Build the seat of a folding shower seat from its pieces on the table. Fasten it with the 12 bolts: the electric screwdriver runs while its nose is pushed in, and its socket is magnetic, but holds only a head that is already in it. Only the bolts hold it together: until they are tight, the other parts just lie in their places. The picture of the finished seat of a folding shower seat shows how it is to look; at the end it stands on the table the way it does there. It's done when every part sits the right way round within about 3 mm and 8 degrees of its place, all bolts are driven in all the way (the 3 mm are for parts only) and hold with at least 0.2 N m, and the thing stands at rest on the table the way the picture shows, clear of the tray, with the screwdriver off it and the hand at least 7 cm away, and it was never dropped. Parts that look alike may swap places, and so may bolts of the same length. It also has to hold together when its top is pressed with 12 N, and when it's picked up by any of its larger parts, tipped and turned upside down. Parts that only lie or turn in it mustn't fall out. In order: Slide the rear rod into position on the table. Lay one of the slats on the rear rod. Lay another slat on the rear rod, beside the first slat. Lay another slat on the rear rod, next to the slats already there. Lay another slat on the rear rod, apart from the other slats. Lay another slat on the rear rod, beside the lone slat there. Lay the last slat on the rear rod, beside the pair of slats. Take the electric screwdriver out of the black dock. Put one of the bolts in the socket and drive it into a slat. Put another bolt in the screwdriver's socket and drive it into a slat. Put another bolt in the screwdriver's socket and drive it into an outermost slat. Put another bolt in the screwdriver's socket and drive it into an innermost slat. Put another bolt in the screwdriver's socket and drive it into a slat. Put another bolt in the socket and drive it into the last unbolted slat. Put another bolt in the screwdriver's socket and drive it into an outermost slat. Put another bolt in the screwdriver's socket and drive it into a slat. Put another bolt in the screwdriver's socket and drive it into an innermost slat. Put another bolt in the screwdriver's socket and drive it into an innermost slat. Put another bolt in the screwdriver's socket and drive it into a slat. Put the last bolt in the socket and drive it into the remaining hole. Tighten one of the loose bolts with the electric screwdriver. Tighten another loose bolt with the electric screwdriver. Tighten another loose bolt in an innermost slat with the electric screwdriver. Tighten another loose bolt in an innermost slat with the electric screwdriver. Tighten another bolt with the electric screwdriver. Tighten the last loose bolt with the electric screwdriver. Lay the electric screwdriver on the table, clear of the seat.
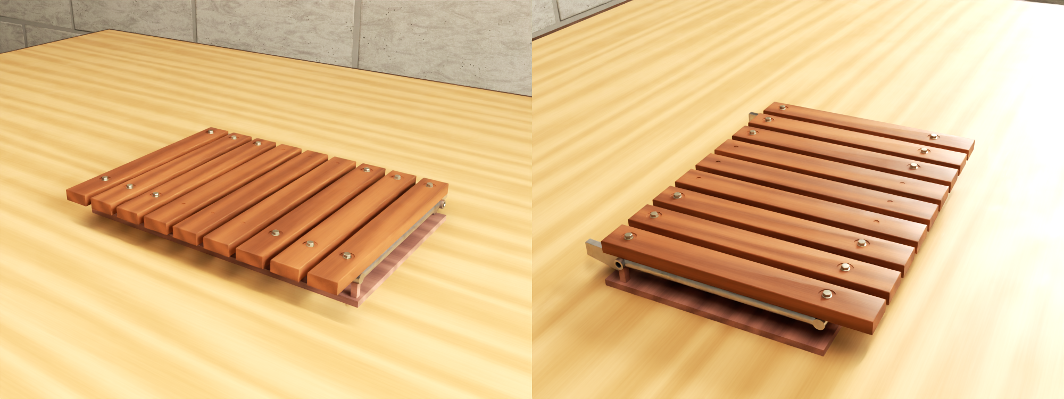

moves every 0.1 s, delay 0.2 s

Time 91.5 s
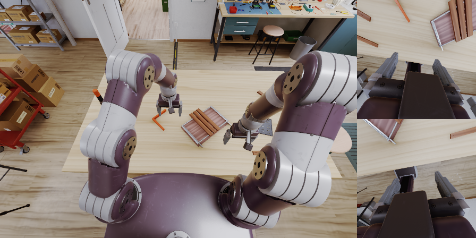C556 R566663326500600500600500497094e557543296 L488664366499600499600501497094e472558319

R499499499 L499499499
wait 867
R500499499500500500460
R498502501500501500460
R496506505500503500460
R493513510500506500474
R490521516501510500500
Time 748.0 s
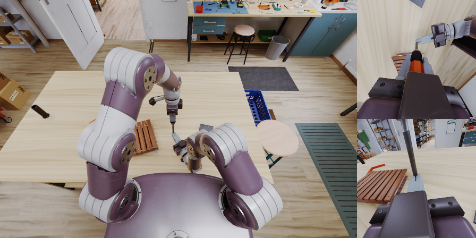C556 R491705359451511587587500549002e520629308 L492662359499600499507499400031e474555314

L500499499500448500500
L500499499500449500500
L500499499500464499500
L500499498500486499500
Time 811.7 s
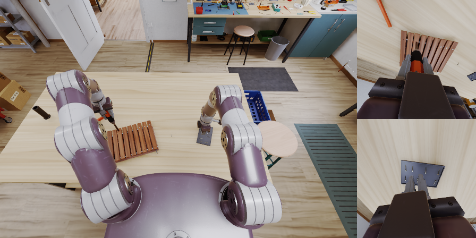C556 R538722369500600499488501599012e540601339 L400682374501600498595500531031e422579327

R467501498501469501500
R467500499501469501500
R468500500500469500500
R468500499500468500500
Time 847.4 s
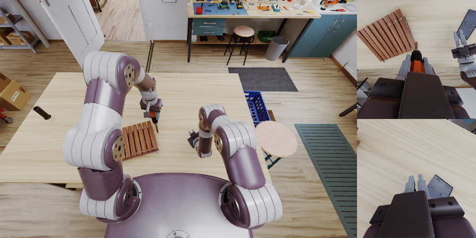C556 R526722372485565575577461550012e534615332 L462669364500600498598499481031e458559319

R530502502474488481500 L453506506500488501500
R527497498474486484500 L453506507500488501500
R523492495473484487500 L453506507500488500500
R520488493473482490500 L453506506501489500500
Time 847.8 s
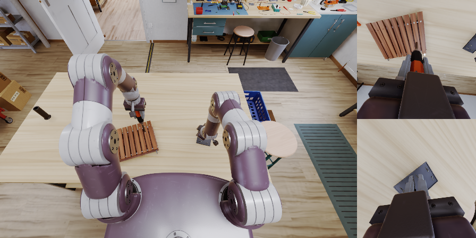C556 R538723374496588547557463573012e541605335 L444672367500600498600500498031e449562321

R516490492476483494500 L453506506501489501500
R512496493480486497500 L454506506500489501500
R508503496486490499500 L454508507500490501500
R504511497491494499500 L455509507501491501500
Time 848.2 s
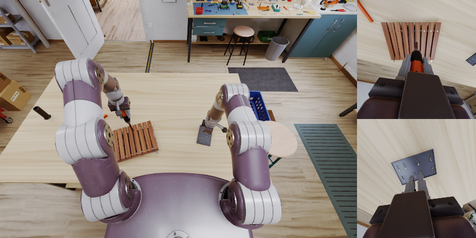C556 R547720370500600508530492595012e547599337 L421676371501600498599499517031e434569324

R502514498 L460510505501492501500
R501511499 L467509503500494501500
R501506499500500500500 L477507502500496501500
R501502499 L488505501501497501500
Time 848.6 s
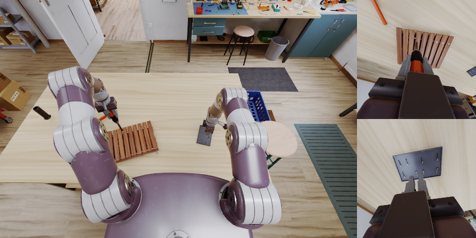C556 R548725370500600500525500597012e548605338 L403681373501600498596500529031e424577326

L496502500
hold
hold
L501498499
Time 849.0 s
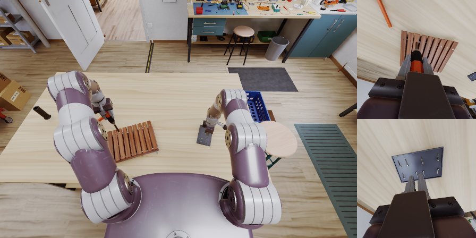C556 R548726370500600499524500597012e548606338 L400683374500600498595500531031e422580327

hold
hold
hold
hold
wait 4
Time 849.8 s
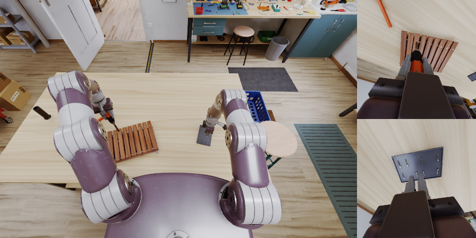C556 R548726370500600500525500597012e548606338 L400683374500600498595500531031e422580327

hold
hold
hold
hold
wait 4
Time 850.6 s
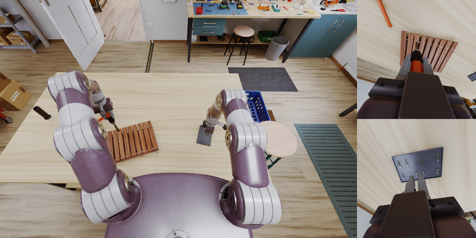C556 R548726370500600500525500597012e548606338 L400683374500600498595500531031e422580327

hold
hold
hold
hold
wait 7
